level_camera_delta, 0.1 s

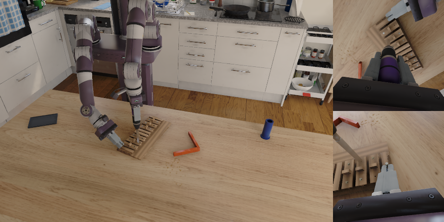R -224 838 896, 68 59 -43, -53 0 -85, 2. L -140 689 931, 0 100 0, -30 0 95, 35. Base. Camera 876, 0 58 81, 100 0 0

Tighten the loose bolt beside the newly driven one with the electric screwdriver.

R500506502501500501498 L500503499500500500491 B500500500
